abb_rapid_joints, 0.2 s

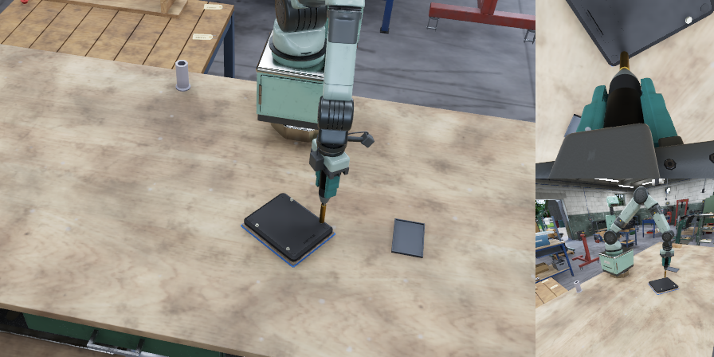R joints -27 39 -11 112 14 30 60, 423 117 155, 0 0 -100, -80 -61 0, 33. Camera 1547 169 1249, -71 -12 -69, -20 98 3
MoveAbsJ [-27.4,39.1,-10.8,112.1,14.1,30.3,59.8], vmax, fine, tool0;
g_MoveTo 32.7;

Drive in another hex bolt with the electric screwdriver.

MoveAbsJ [-28.0,39.5,-11.3,111.8,13.8,30.5,60.2], vmax, fine, tool0;
g_MoveTo 0.3;
